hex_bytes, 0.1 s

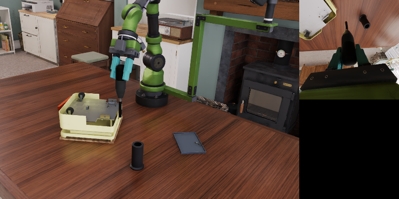R -87 322 933, -15 88 -44, 91 -6 -42, 37. Camera 1362, 2 40 92, 100 -5 0

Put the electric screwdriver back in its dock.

75A8E185B81683F7FCB5F
